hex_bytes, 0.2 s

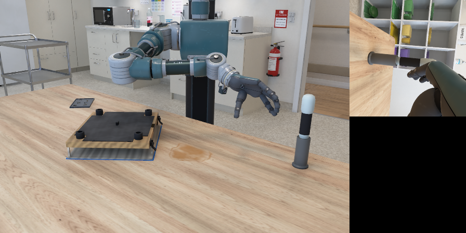R 247 317 958, 2 60 -80, 99 -12 -7, 96, tips 15 -12 123, 21 102 125, 4 106 125, -12 107 122, -28 105 102. Base. Camera 472, 0 32 95, 100 1 0

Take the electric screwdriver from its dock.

8349608087F6658745000800800800800800800800800800800800800800800800800800800
